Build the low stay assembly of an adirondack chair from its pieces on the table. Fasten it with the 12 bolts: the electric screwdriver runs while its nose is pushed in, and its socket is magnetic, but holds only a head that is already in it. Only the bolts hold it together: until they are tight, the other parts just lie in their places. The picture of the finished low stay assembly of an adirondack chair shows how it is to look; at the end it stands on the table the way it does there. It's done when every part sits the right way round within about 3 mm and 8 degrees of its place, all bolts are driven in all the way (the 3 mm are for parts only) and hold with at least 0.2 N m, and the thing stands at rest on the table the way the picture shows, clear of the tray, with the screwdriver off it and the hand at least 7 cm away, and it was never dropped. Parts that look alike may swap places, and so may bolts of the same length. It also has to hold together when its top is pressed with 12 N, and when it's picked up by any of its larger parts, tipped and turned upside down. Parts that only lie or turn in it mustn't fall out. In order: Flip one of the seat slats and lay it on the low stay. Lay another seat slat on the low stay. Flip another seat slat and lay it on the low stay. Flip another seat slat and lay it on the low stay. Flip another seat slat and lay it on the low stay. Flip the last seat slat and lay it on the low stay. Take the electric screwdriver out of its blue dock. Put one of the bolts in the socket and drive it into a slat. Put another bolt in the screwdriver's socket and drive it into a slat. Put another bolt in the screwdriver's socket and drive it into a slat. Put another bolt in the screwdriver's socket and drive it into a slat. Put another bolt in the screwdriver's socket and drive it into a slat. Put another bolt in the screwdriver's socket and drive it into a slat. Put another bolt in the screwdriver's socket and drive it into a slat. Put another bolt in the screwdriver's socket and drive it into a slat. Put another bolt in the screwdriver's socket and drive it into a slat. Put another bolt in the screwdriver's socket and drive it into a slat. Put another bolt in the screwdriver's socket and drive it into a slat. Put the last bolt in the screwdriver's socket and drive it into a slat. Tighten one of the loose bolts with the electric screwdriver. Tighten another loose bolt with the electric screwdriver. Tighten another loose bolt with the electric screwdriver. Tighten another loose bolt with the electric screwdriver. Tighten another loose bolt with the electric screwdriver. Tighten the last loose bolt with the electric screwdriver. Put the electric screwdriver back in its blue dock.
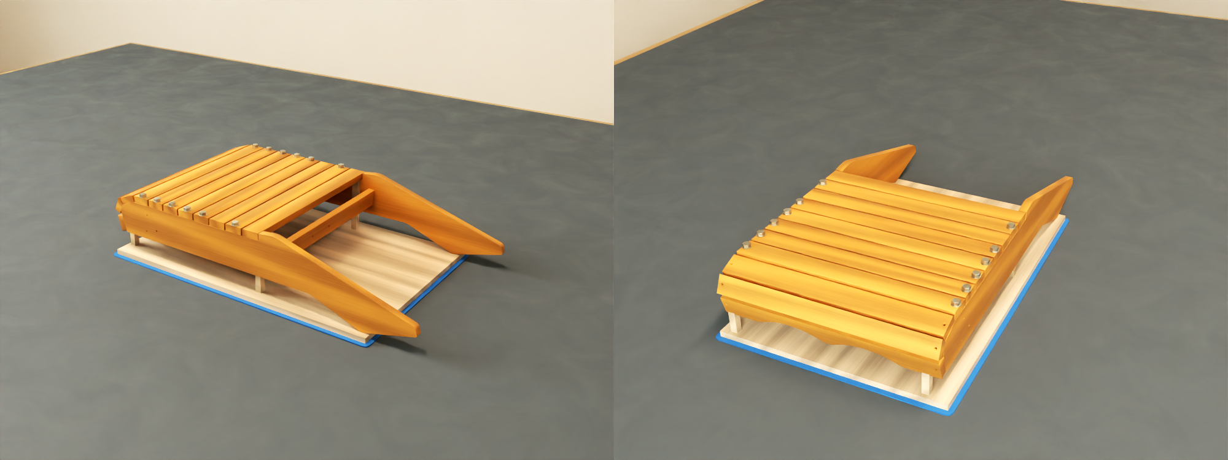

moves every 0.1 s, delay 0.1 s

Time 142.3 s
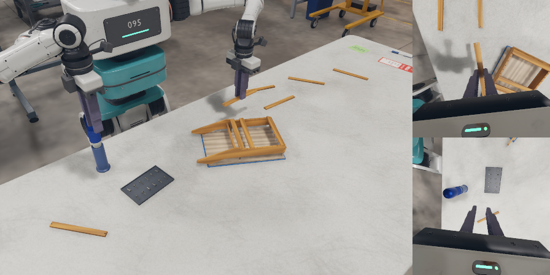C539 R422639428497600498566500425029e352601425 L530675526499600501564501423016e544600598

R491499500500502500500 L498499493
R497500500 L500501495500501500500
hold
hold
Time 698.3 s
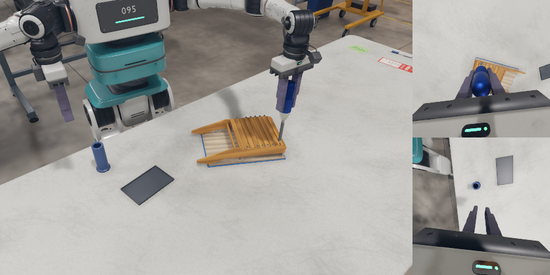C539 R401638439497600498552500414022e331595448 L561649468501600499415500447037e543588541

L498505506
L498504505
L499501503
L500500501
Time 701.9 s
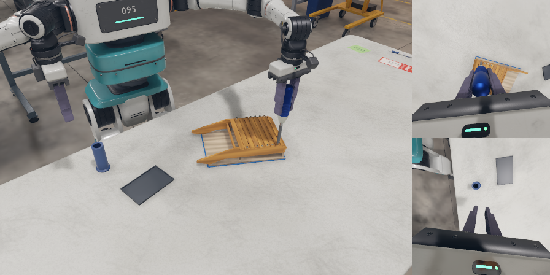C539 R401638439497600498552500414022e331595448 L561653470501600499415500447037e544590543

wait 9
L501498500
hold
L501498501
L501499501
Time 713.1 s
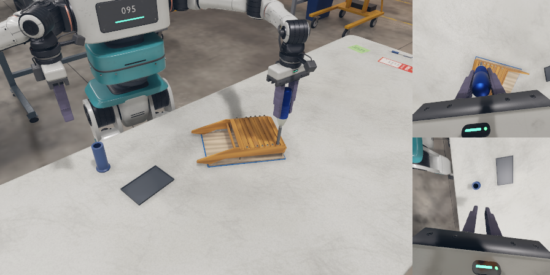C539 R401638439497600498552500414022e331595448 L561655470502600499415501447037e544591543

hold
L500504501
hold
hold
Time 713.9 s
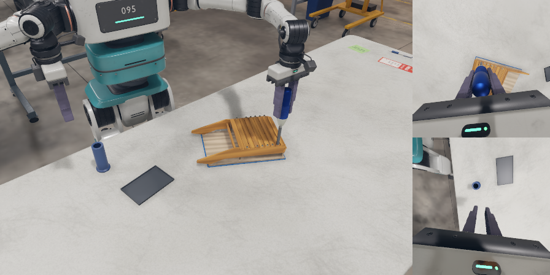C539 R401638439497600498552500414022e331595448 L561655470502600499415501447037e544591543

L500502500500499501500
L500500500500498501500
L500499500500497500500
L499498500500496500500
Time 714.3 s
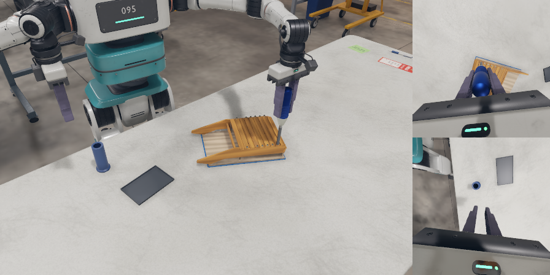C539 R401638439497600498552500414022e331595448 L561655470501600499417501444037e544591543

L500497500500496500500
L500496500
L500493500
L499491500
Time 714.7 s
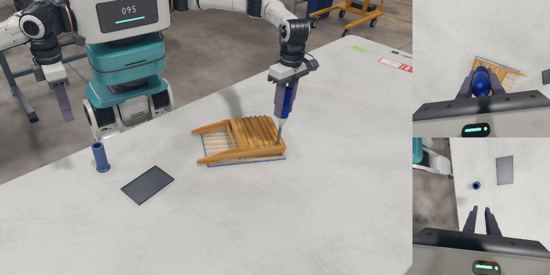C539 R401638439497600498552500414022e331595448 L561654470501600499419500441037e544591543

L499493500
L500497500
hold
hold
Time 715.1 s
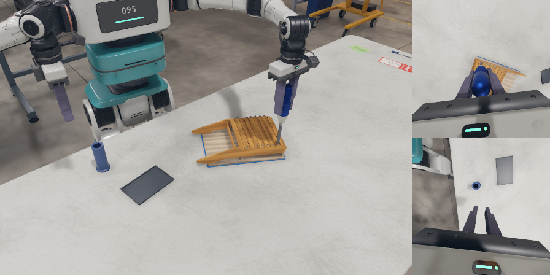C539 R401638439497600498552500414022e331595448 L561652470501600499419501441037e544590543

hold
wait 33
L498497509500501500500
L497495522500502500500
L496494535500503500500
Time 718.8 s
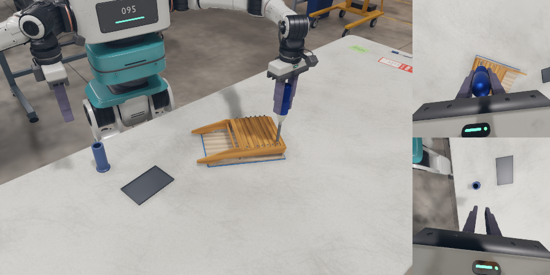C539 R401638439497600498552500414022e331595448 L560652474502600499418501443037e546590548

L494494545500503501500
L492496549501503501500
L492498549501502501500
L493500544
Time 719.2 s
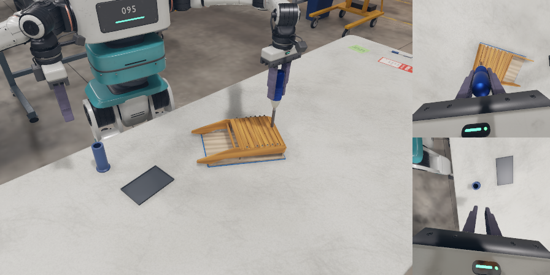C539 R401638439497600498552500414022e331595448 L557651494502600499416501446037e551591569

L494501539
L495501532
L496501524
L497502515
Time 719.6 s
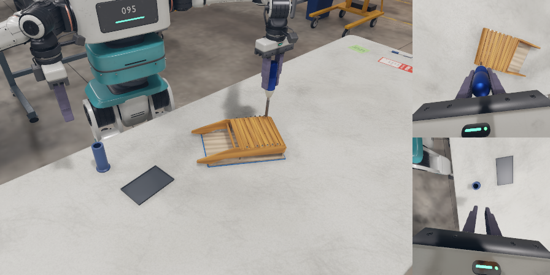C539 R401638439497600498552500414022e331595448 L555651507501600499416500446037e551592581

L499502507
L500502503
L500502501
hold
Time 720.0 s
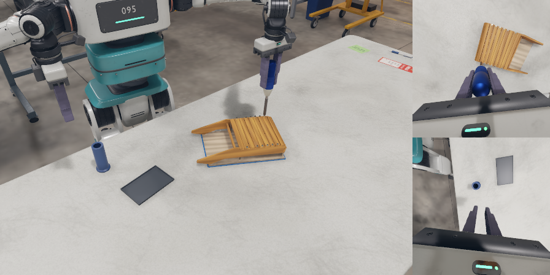C539 R401638439497600498552500414022e331595448 L555653511501600499416500446037e551593585

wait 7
L500499500
L500501500
L500503500
L500504500
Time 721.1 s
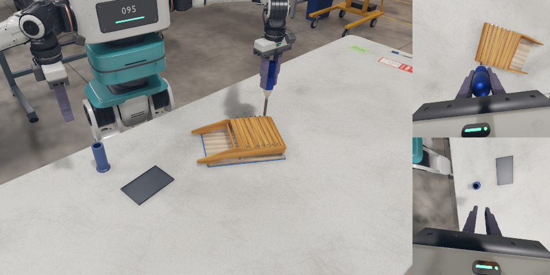C539 R401638439497600498552500414022e331595448 L555653511501600499416500446037e551593585

L499506500
hold
L500504501
L500504501
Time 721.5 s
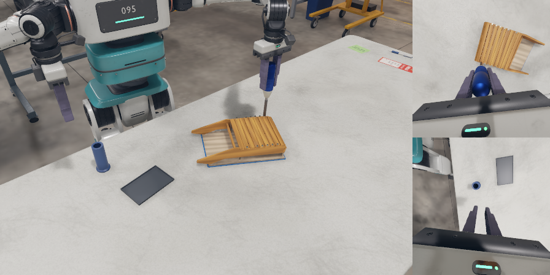C539 R401638439497600498552500414022e331595448 L555654511501600499416501446037e551593585

hold
L500504500
hold
hold
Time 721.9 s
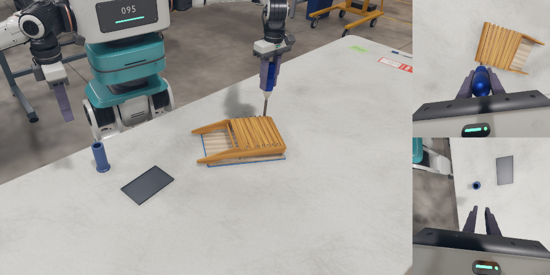C539 R401638439497600498552500414022e331595448 L555655511501600499416501446037e551593585

hold
hold
hold
hold
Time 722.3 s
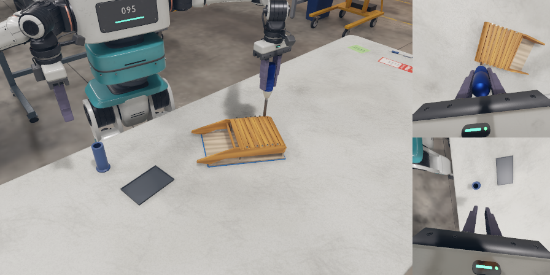C539 R401638439497600498552500414022e331595448 L555655511501600499416501446037e551593585

hold
L500504500
hold
hold
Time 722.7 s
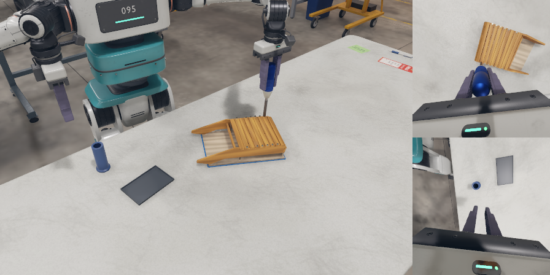C539 R401638439497600498552500414022e331595448 L555655511501600499416501446037e551593585

hold
hold
hold
hold
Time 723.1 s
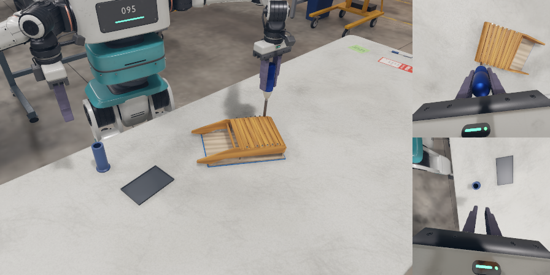C539 R401638439497600498552500414022e331595448 L555655511501600499416501446037e551593585

hold
hold
L500504500
hold
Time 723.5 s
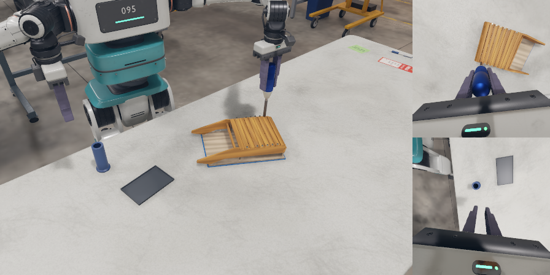C539 R401638439497600498552500414022e331595448 L555655511501600499416501446037e551593585

hold
hold
hold
hold
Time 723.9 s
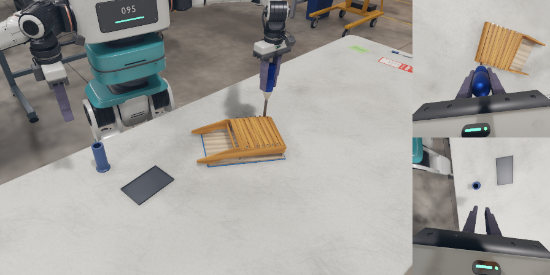C539 R401638439497600498552500414022e331595448 L555655511501600499416501446037e551593585

hold
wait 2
L500500500500499500500
L500498501500497500500
L500498501500496500500
